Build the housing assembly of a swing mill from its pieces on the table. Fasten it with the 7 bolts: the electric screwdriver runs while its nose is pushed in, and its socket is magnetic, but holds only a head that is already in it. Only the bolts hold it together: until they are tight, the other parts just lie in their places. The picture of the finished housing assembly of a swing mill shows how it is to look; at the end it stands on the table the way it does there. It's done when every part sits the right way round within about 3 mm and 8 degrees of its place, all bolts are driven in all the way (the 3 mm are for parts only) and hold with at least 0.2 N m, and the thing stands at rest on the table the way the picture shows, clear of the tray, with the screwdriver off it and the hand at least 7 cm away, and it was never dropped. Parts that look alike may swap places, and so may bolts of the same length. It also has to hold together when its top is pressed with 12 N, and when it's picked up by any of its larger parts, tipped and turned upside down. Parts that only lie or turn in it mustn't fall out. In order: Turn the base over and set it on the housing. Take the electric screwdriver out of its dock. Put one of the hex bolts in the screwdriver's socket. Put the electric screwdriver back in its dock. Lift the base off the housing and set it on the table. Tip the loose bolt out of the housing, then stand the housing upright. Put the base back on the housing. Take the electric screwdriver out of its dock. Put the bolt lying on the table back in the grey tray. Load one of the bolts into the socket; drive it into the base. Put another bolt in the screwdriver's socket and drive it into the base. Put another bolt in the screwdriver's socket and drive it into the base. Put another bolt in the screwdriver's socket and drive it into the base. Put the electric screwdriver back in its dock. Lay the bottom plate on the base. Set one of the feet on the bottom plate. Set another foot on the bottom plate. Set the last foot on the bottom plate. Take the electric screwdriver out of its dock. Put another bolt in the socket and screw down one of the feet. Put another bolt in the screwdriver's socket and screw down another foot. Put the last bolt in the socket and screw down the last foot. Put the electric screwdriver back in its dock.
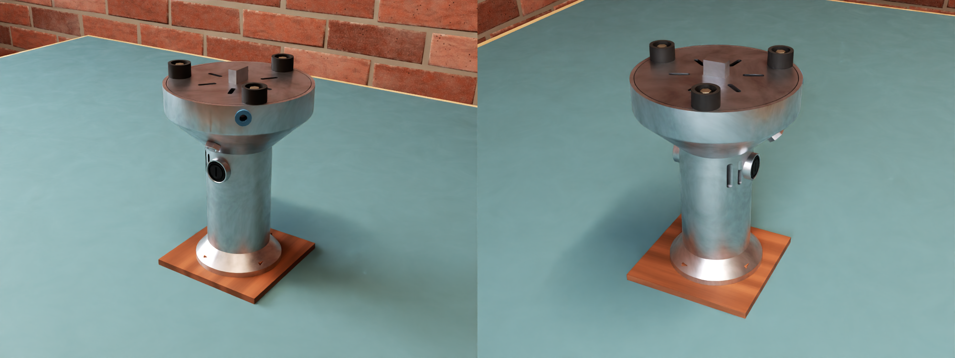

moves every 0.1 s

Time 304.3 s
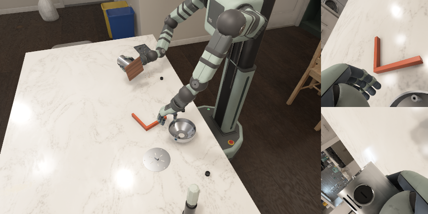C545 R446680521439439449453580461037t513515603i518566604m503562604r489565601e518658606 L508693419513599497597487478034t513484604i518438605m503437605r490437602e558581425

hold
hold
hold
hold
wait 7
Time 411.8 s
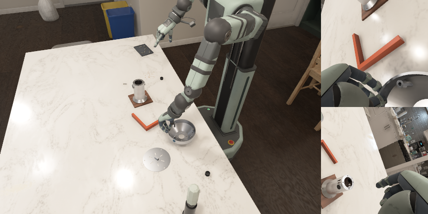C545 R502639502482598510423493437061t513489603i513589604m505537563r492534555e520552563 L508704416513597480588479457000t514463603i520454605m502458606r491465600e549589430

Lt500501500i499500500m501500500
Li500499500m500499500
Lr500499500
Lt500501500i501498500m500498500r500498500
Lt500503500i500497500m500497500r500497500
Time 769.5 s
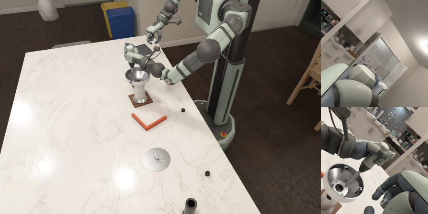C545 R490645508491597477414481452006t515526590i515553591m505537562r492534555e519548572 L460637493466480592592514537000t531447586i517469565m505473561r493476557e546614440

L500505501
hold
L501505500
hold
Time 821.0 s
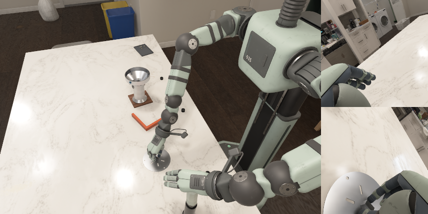C545 R495712383499600499436499423006t512526605i513553605m505536562r492534555e526611447 L516649325487589544598517493081t513509604i518414605m504412605r490412602e607578316

Rt500507499i501495500
Ri501494500
Rt500505500i501494500
Rt500499500i501494500
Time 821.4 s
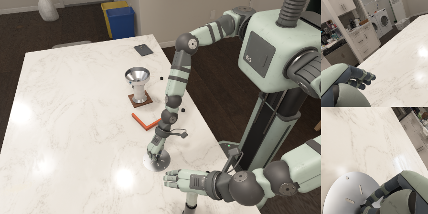C545 R495712382499600499436498423000t512531605i513548606m505536562r492534555e526611447 L516649325487589544598517493081t513509604i518414605m504412605r490412602e607578316

Rt500503499i500496499
Rt501506498i501494497m500500498r500500498
Rm500500497
Rr500500497
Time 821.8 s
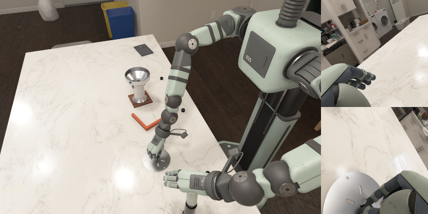C545 R494713382499600499436498423000t513531605i514547606m505536560r492534554e526611447 L516649325487589544598517493081t513509604i518414605m504412605r490412602e608578316

Rm500500497
Rm500500497r500500498
Rr500500498
Rm500500498
Rr500501498
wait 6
R501499501m500501499
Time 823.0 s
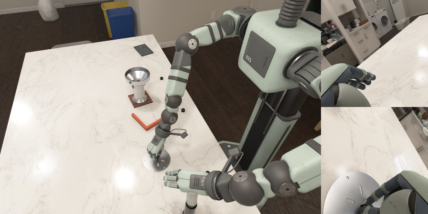C545 R495713383499600499436498423000t513531604i514548605m505537556r492535550e526611447 L516649325487589544598517493081t513509604i518414605m504412605r490412602e608578316

R501496501
R501492501
R500490501
R501490502
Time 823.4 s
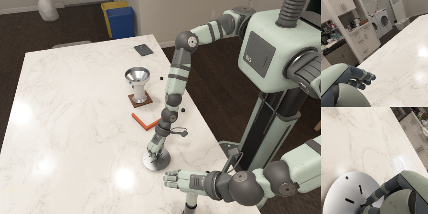C545 R495710382499600499436498423000t513531604i514548605m505538556r492535550e526609447 L516649325487589544598517493081t513509604i518414605m504412605r490412602e608578316

hold
hold
hold
hold
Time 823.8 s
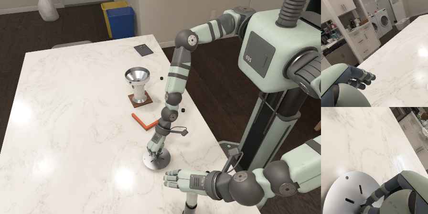C545 R495709383499600499436498423000t513531604i514548605m505538556r492535550e525608447 L516649325487589544598517493081t513509604i518414605m504412605r490412602e608578316

hold
hold
hold
hold
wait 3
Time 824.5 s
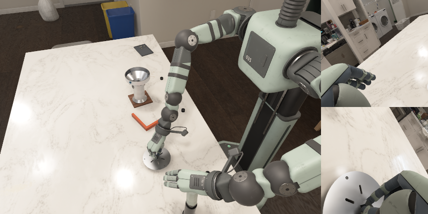C545 R495709383499600499436498423000t513531604i514548605m505538556r492535550e525608447 L516649325487589544598517493081t513509604i518414605m504412605r490412602e608578316

hold
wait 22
Ri500495499
hold
hold
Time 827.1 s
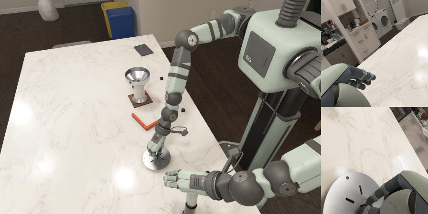C545 R495709383499600499436498423000t513531604i513548606m505538556r492535550e525608447 L516649325487589544598517493081t513509604i518414605m504412605r490412602e608578316

hold
hold
hold
hold
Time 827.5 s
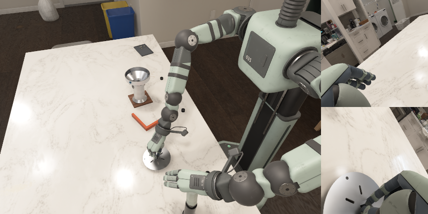C545 R495709383499600499436498423000t513531604i513548606m505538556r492535550e525608447 L516649325487589544598517493081t513509604i518414605m504412605r490412602e608578316

hold
hold
Ri501494498
hold
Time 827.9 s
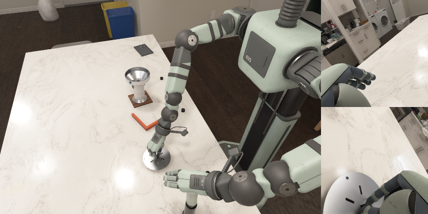C545 R495709383499600499436498423000t513531604i513548606m505538556r492535550e525608447 L516649325487589544598517493081t513509604i518414605m504412605r490412602e608578316

Rt500506498
Ri501495498
hold
hold
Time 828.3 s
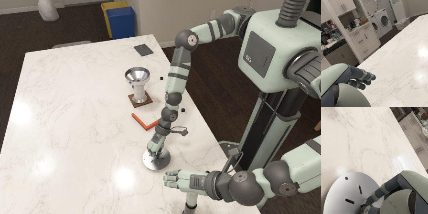C545 R495709383499600499436498423000t512531604i514548606m505538556r492535550e525608447 L516649325487589544598517493081t513509604i518414605m504412605r490412602e608578316

R500495501
R500487501
R500478505500499500500
R499471512500496500500t501505498
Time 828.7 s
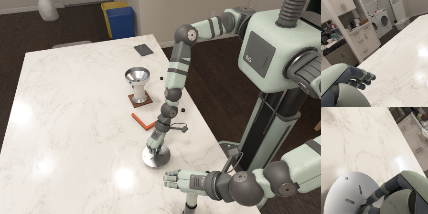C545 R494704383499600499436498423000t512532604i514548606m505538556r492535550e525603448 L516649325487589544598517493081t513509604i518414605m504412605r490412602e608578316

R497467518500494500500
R495468523500493500500
R494468525500492500500
R494467527500492500500
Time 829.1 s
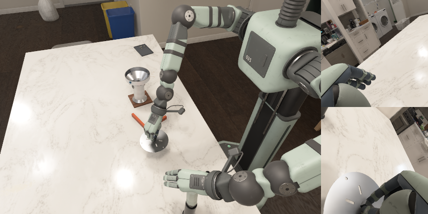C545 R492689394499600499446498416000t513531604i514548606m505538556r492535550e522589458 L516649326487589544598517493081t513509604i518414605m504412605r490412602e608578316

R493467530500491500500
R493467531500490500500
R493470532500490500500
R493472531500490500500
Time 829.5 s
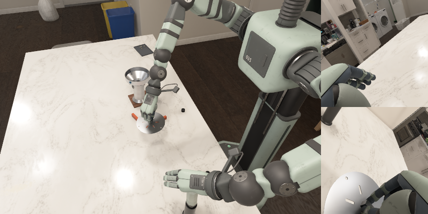C545 R488676405499600498457498410000t513531604i514548605m505538556r492535550e522576471 L516649325487589544598517493081t513509604i518414605m504412605r490412602e608578316

R494474531500490499500e503487530
R493476534500489499500
R492477536500489500500
R492479536500489500500
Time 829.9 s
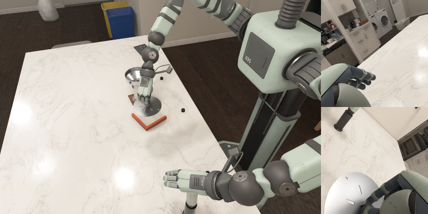C545 R484665422499600498475498403000t513531604i514548605m505538556r492535550e524570485 L516649325487589544598517493081t513509604i518414605m504412605r490412602e608578316

R493482537501488500500
R492485538501488500500
R491487539500488500500
R492489540500487500500
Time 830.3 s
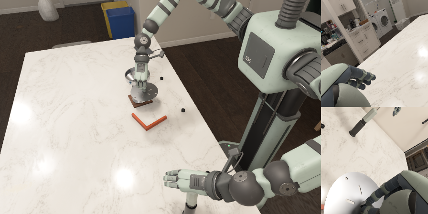C545 R480658438499600498494498400000t513531604i514548605m505538556r492535550e526567495 L516649325487589544598517493081t513509604i518414605m504412605r490412602e608578316

R491492541500487500500
R490495541500487500500
R490497542500487500500
R491498542501487500500
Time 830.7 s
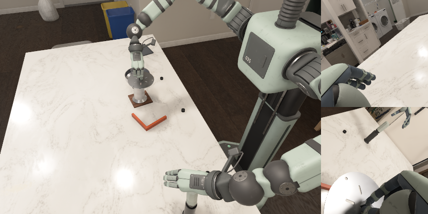C545 R476657456500600498514498401000t513531604i514548605m505538556r492535550e526570503 L516649326487589544598517493081t513509604i518414605m504412605r490412602e608579316

R492499542501487500500
R493501541500488500500
R492503540500488500500
R490504538500488500500
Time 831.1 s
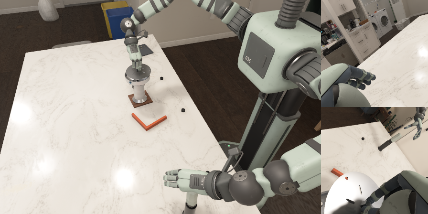C545 R471658474500600498533499406000t513531604i514548605m505538556r492535550e524577509 L516649326487589544598517493081t513509604i518414605m504412605r490412602e608578316

R491509532500490500500
R496516518501494500500
R500518507
R502515500
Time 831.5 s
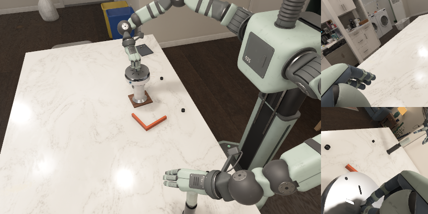C545 R469665482500600499540499409000t513531604i514548605m505538556r492535550e521587510 L515649326487589544598517493081t513509604i518414605m504412605r490412602e608578316

R502509498
R502503499
hold
hold
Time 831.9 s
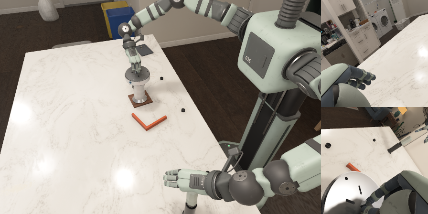C545 R469667481500600499540499408000t513531604i514548605m505538556r492535550e521588510 L516649326487589544598517493081t513509604i518414605m504412605r490412602e608578316

hold
hold
hold
hold
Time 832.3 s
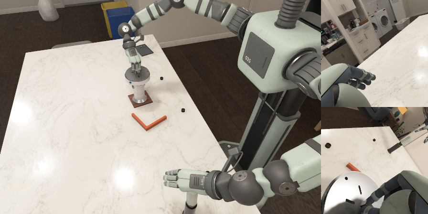C545 R469667481500600499540499408000t513531604i514548605m505538556r492535550e521588510 L516649326487589544598517493081t513509604i518414605m504412605r490412602e608578316

hold
hold
hold
hold
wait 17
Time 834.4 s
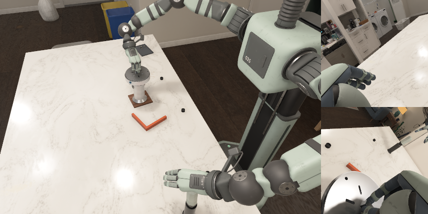C545 R469667481500600499540499408000t513531604i514548605m505538556r492535550e521588510 L516649326487589544598517493081t513509604i518414605m504412605r490412602e608578316

R501499500499500500500
R501499500497501500500
R501500501497502500500
R501501502497502500500
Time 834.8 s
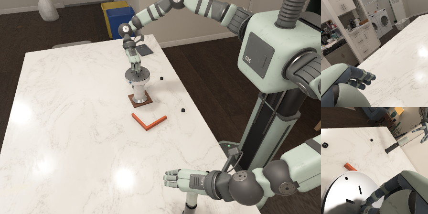C545 R469667481500600496538496408000t513531604i514548605m505538556r492535550e521589511 L516649326487589544598517493081t513509604i518414605m504412605r490412602e608578316

R501500502497501500500
R501500501497501500500
R501500501497501500500t501505499
hold
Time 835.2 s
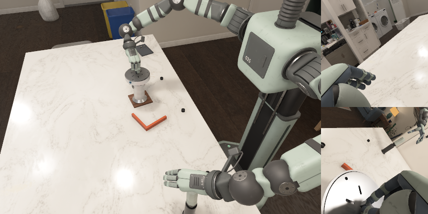C545 R469668481500600491537492407000t513531604i514548605m505538556r492535550e521592514 L516649326487589544598517493081t513509604i518414605m504412605r490412602e608578316

hold
hold
hold
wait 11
R502498499
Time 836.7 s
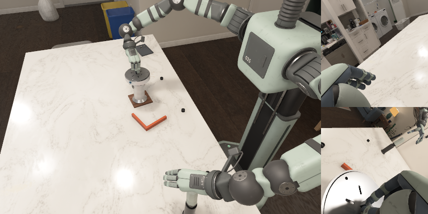C545 R469667481500600491537492407000t513531604i514548605m505538556r492535550e521592514 L516649326487589544598517493081t513509604i518414605m504412605r490412602e608578316

R502499499
hold
hold
R501499500
